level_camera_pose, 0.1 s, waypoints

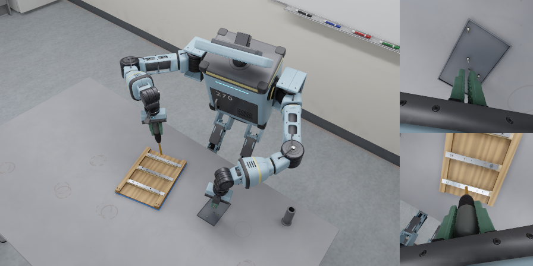R -119 1229 1245, 14 99 -8, -99 14 -8, 31. L 161 1398 965, -10 99 6, 95 11 -30, 7. Base. Camera 2212, 5 70 71, 100 -7 0
R470807561514599492401514492031 L540850491490599506595511470007 B500500500

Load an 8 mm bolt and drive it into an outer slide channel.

R466809564506600497403507525000 L543851485499600502587502451009
